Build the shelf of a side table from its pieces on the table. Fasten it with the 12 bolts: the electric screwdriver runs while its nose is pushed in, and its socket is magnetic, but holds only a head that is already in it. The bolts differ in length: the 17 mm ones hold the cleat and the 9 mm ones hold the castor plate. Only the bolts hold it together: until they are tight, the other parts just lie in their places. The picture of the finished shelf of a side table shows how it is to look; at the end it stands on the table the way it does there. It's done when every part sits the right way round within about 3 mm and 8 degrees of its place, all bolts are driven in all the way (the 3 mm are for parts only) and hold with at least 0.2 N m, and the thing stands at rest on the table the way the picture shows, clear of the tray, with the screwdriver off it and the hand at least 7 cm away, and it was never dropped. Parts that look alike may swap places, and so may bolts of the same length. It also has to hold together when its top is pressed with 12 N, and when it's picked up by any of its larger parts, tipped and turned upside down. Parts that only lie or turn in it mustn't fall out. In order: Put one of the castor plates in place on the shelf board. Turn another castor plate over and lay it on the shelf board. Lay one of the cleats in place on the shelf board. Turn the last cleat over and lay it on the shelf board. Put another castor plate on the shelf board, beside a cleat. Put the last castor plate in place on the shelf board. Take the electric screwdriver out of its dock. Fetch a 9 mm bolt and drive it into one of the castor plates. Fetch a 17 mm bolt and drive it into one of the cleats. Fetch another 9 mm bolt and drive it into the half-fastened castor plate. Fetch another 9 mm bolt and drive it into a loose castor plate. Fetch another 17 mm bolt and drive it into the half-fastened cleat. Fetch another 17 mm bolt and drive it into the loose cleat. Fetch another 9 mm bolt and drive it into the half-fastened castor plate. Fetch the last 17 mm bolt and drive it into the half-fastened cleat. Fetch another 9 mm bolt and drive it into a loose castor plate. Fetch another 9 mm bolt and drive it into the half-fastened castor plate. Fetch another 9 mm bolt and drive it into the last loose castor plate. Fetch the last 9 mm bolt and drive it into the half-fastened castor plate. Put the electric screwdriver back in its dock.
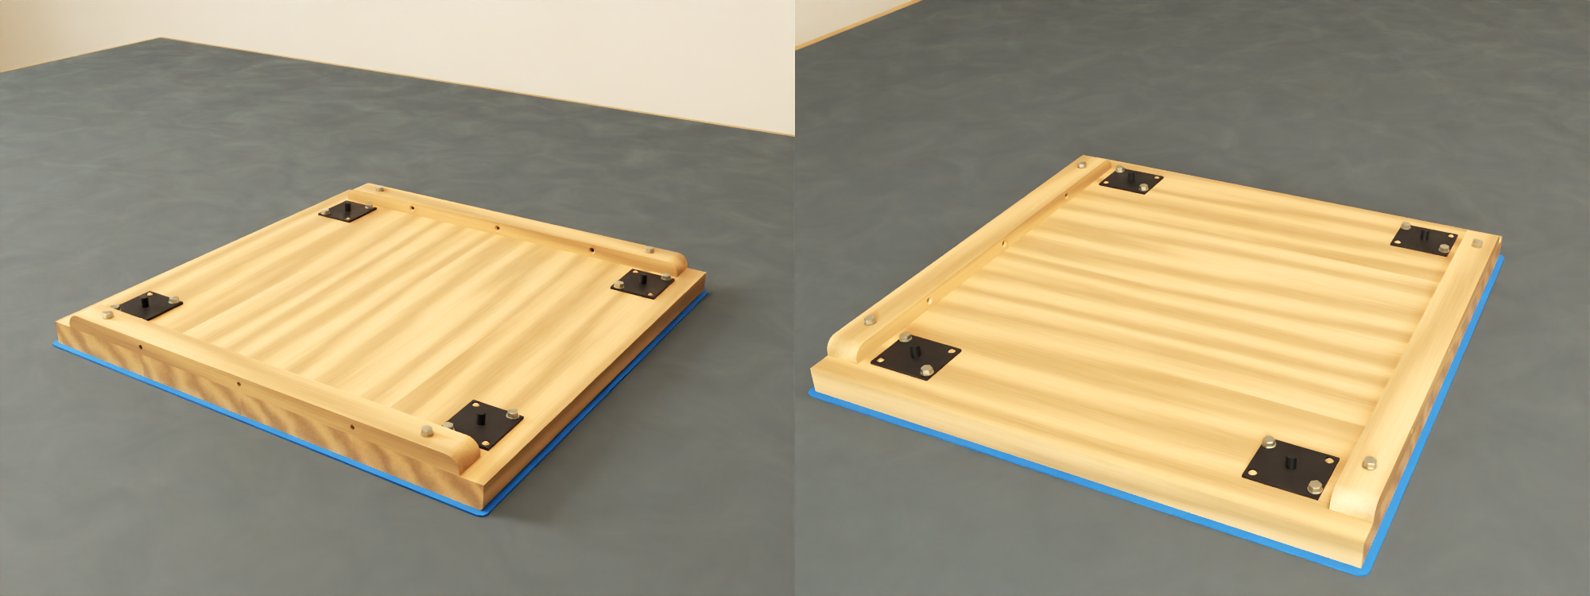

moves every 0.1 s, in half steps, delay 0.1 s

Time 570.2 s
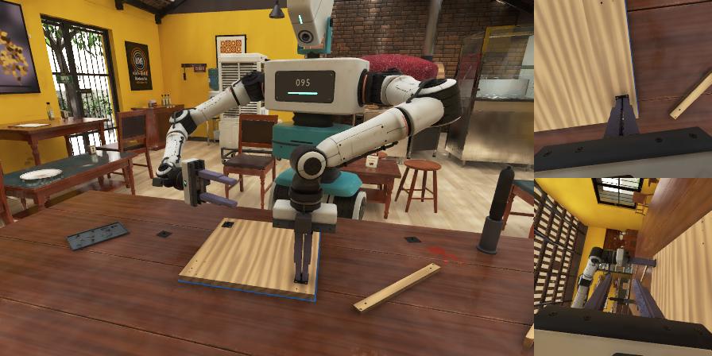C518 R473566426580500441499600500050e416537537 L519604392504600501598496479003e585508409

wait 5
L498498500
L498500500
L498504498
hold
hold
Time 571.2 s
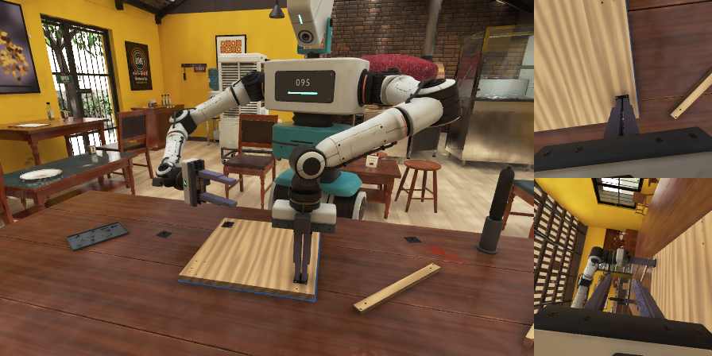C518 R473566426580500441499600500050e416537537 L519604392504600501598496479003e584508409

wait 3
L500502500500498502514
L500502500500498502508
L498502500500500500500
hold
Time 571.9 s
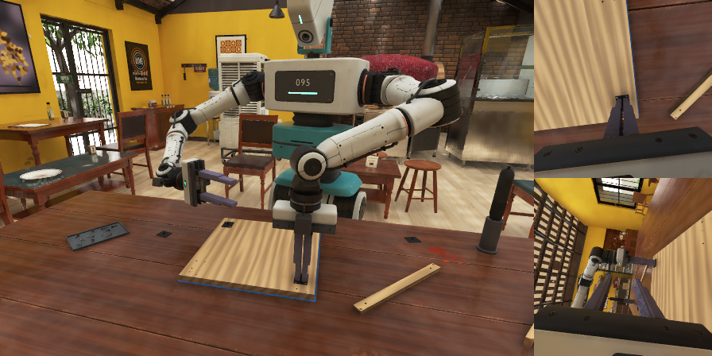C518 R473566426580500441499600500050e416537537 L519605392503600501598497480003e585508409

hold
hold
hold
hold
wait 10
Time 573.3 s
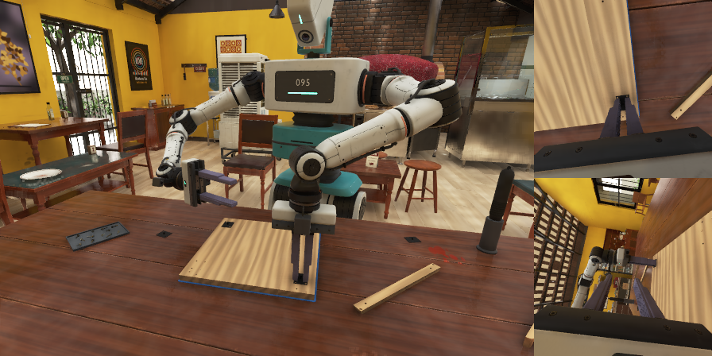C518 R473566426580500441499600500050e416537537 L518605392504600501598497480011e584509409

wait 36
L502496500
L502488500
L504480499500498500500
L508472499500496500515
L520468496500488500500
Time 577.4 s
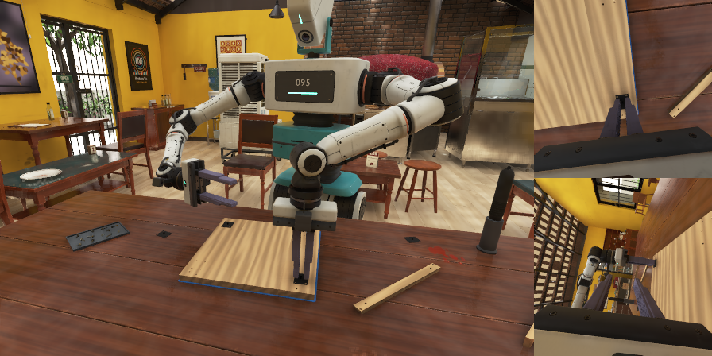C518 R473566426580500441499600500050e416537537 L519602392504600501598496480011e585507409

L537468493500478500500
L561478487502464500500
L580492482502454500500
L594500479500448500500
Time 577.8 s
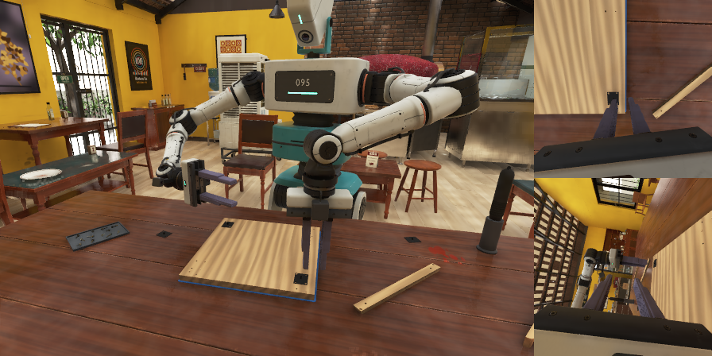C518 R473566426580500441500600499050e416537537 L527596391503600502600497497026e594504409

L599500476500444500500e582490516
L597500476500442500500
L595504477500444500500
L594506479502444498500
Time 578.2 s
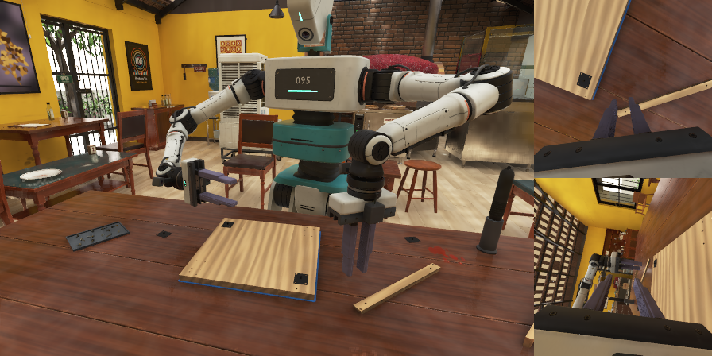C518 R473566426580500441500600499050e417536537 L548595387502600502592498539026e613502412

L590504480502444500500
L588502480500444500500
L586500480500442498500
L588498480500442498500
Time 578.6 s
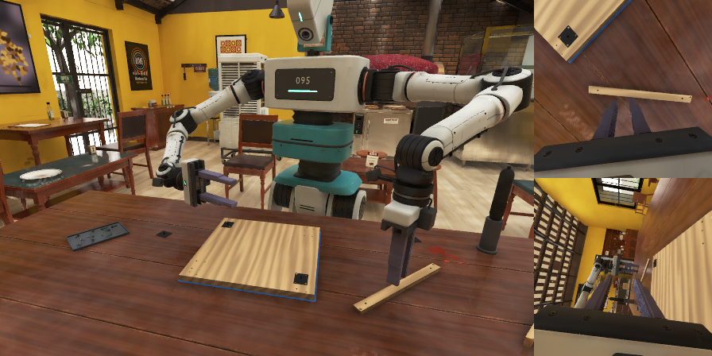C518 R473566426580500441500600500050e417536537 L568596383500600504567497575026e627502419

L591498477500444500500
L593500477500444500500
L594500479500444500500
L596500479500444500500
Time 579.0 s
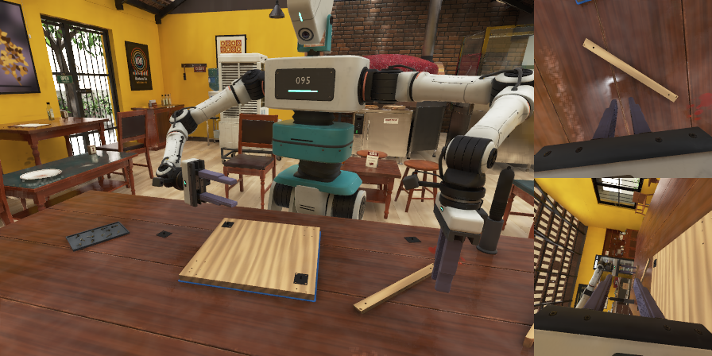C518 R473566426580500441499600500050e417536537 L588596378498600504527497596026e638503426

L598500478500444498500
L596500479500444498500
L592500479500444500500
L586500480500446500500
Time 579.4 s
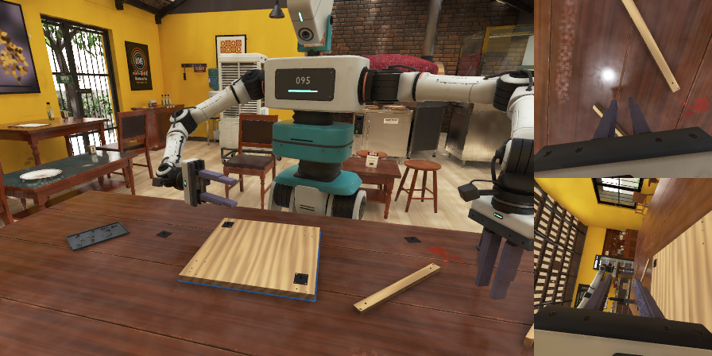C518 R473566426580500441499600500050e417536537 L608596374497600503484497599026e645503433

L580504482500450498500
L569510486500458498500
L555512488500470500500
L535512492500482500500
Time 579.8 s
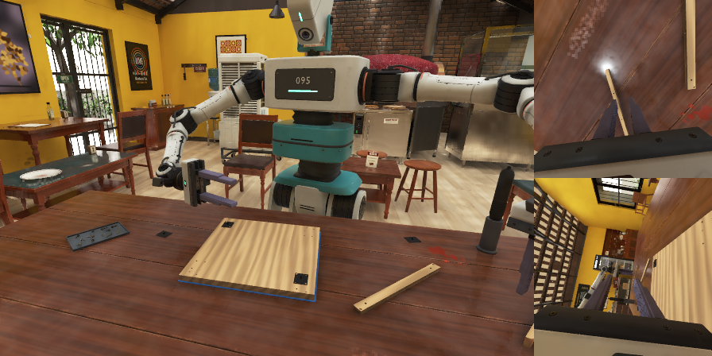C518 R473566426580500441499600500050e417536537 L625597369496600502448496585026e648503435

L513512496500492498500
L502510500
hold
hold
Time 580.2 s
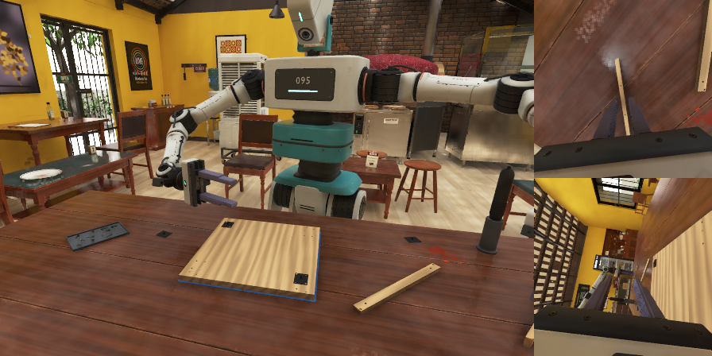C518 R473566426580500441499600500050e417536537 L629600368496600502441496580026e647504435

hold
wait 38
L500504498
L500510498
L500518500
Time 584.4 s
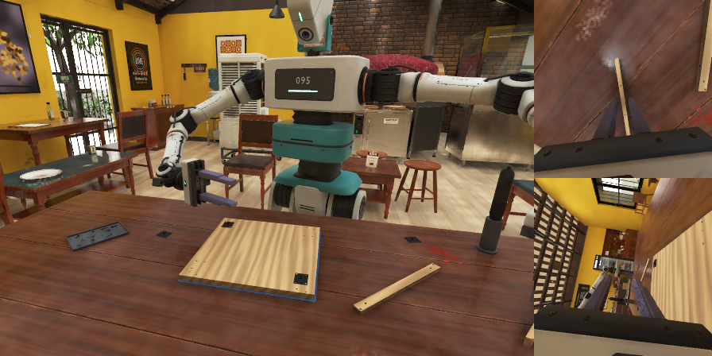C518 R473566426580500441499600500050e417536537 L629600368496600501441497581026e647504434

L500524502
L500526500
L500522500
L498516500
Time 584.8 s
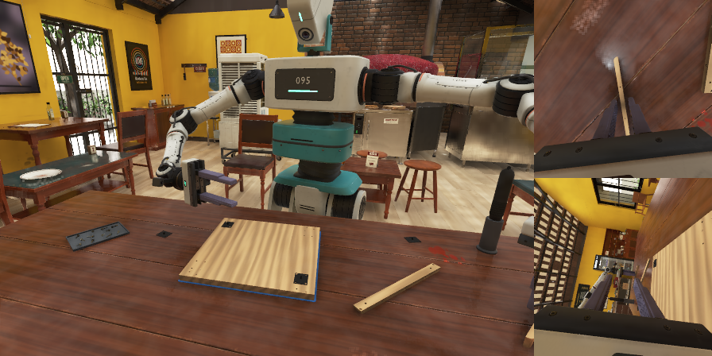C518 R473566426580500441499600500050e417536537 L629605368496600502441497581026e646505433

L498512500
L500508500
hold
hold
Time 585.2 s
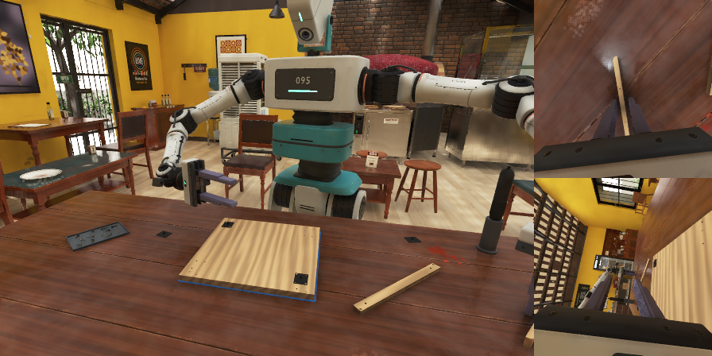C518 R473566426580500441499600500050e417536537 L629608368496600502441497580026e645506432

hold
hold
hold
hold
L500500500500500500474
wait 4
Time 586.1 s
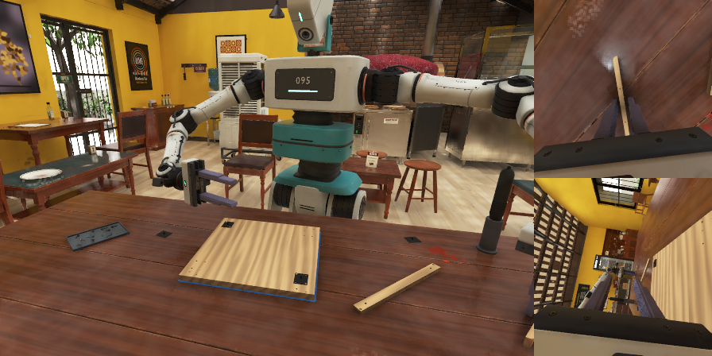C518 R473566426580500441499600500050e417536537 L629608368496600501441497581014e645506432

hold
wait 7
R500498500502500502484 L500498500
R500490498506498509500 L500492500
R502480498511496518500 L500484500
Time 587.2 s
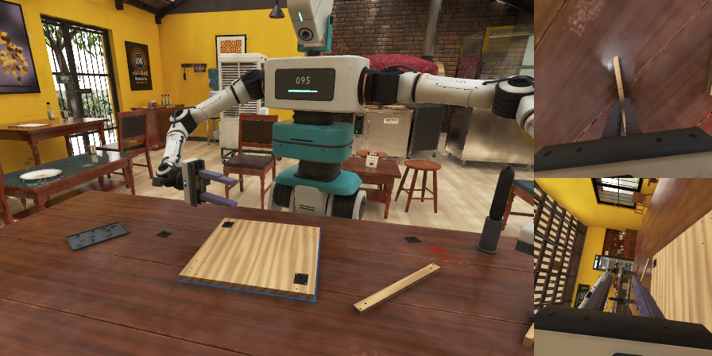C518 R473566426580501441499600500050e416535537 L629608368496600502441497581009e645506432

R502470498519496529500 L498470502
R500460500527494540500 L498458500
R500448502534492551500e475380476 L500452500
R500446500534492555500e489384463 L500448500
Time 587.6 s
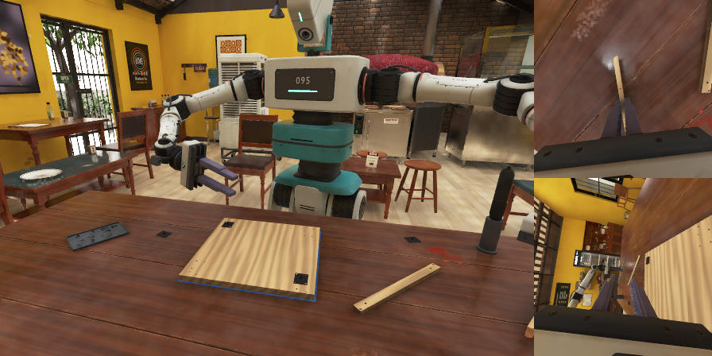C518 R474560425580526445478596514034e411520536 L629601368496600501441497581009e647504434

R501456496531494549500 L502444498
R505472493527496540500 L500444498500502502500
R511492492519496527500 L494450503500504502500
R515504491511498514500 L483454509502510502500
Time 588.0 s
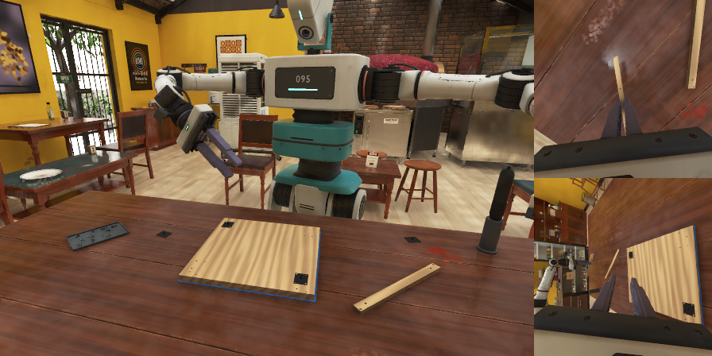C518 R475550425565565460444576532034e411496526 L629589368496600501441497581009e649501437

R515512491505500505500 L464460517503518504500
R513514492 L448466526503528508500
R509510494 L431472535504540511500
R504504497 L416478540504546513500
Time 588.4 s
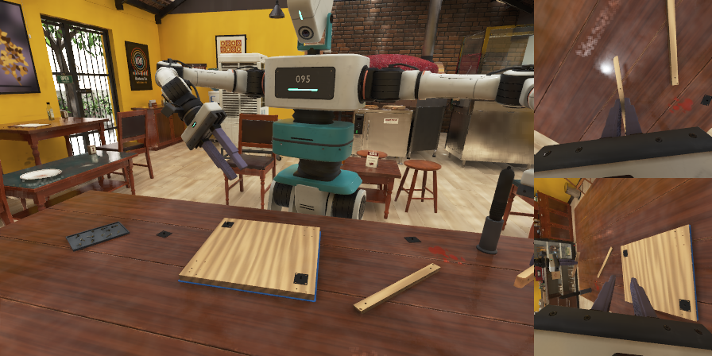C518 R478552423561571464439571536034e413493520 L622580372493600503453494588009e651501439

L406484541505550515500
L405488546505552517500
L405488546501550518500
L407488547499550518500
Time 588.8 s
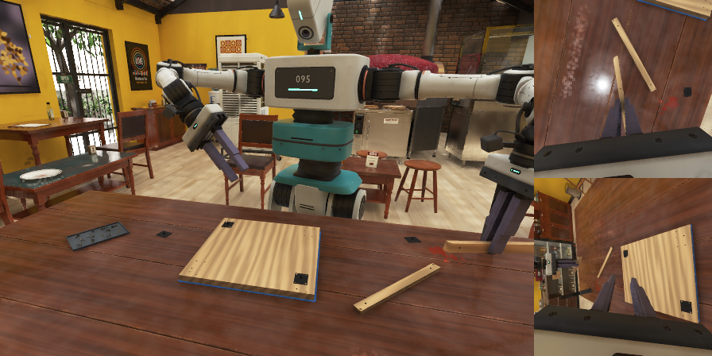C518 R479553422561571464439571536034e413493519 L603576382485598510491488599009e651500439

L407488547499550518500
L409488545499548518500
L408488543498548521500
L408488543496550521500
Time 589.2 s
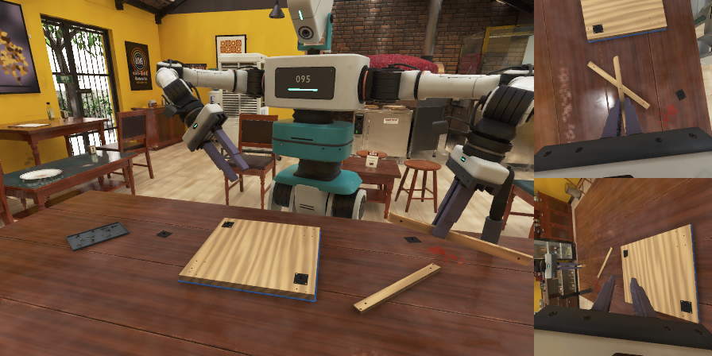C518 R479553422561571464439571536034e413493519 L583573392477596516530491595009e649501436

L404488544494548521500
L404486544492546522500e477496476
L406484541490548524500
L407482539490548524500
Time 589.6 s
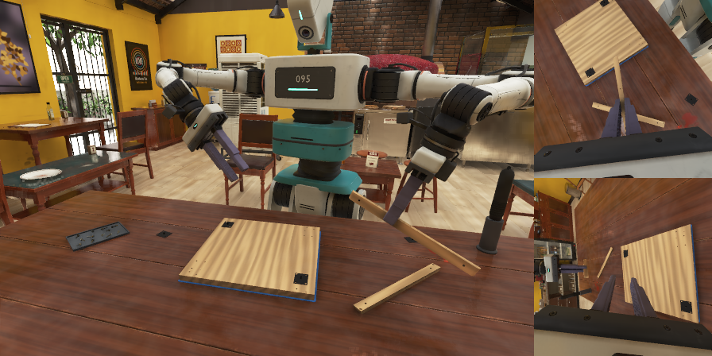C518 R479553422561571464439571536034e413493519 L563571402469592522564503577009e644501431

L407482539490546524500e466500471
L405482539488544524500
L405484546487544527500
L406484552485544527500e461504473
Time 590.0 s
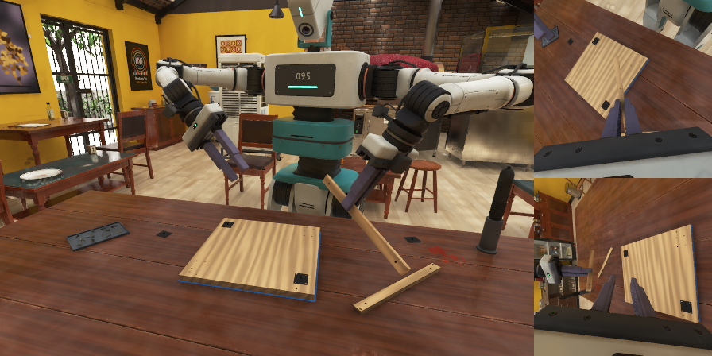C518 R479553422561571464439571535034e413492519 L542567410461588527585522548009e636501424

L405484550485542527500
L403484548485542527500
L405486546483542528500e446508471
L408484541481540530500
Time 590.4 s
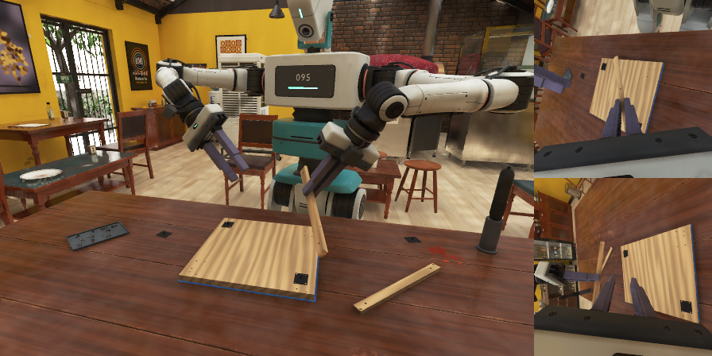C518 R479553422561571464439571536034e413493519 L521564420454583532589544514009e625503418

L410482543481538530500
L414482542481536528500
L423488534480532526500e446510483
Re502496498 L433490524484526523500
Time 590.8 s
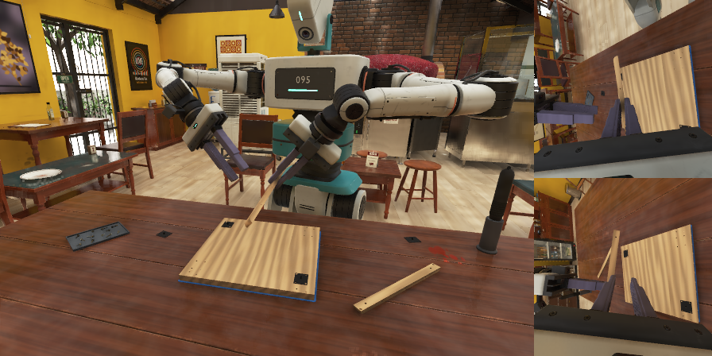C518 R479553422561571464439571536034e413493519 L500561429447577535576562480009e612506412

L452492517489518516500e466510494
L472494513494510509500
L489500506497504505500
hold
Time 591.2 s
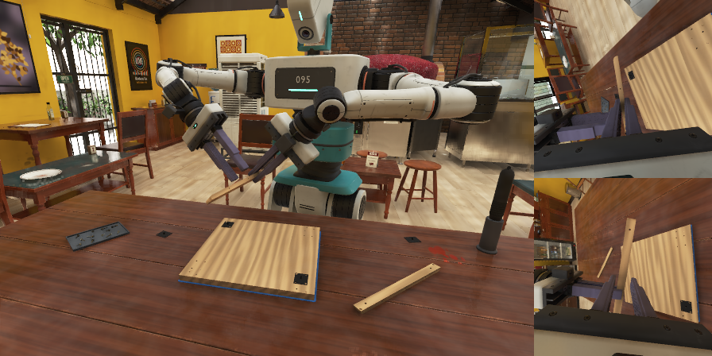C518 R479553422561571464439571536034e413493519 L488560433443573536564568463009e604507410

hold
hold
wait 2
R502502500
R508504499
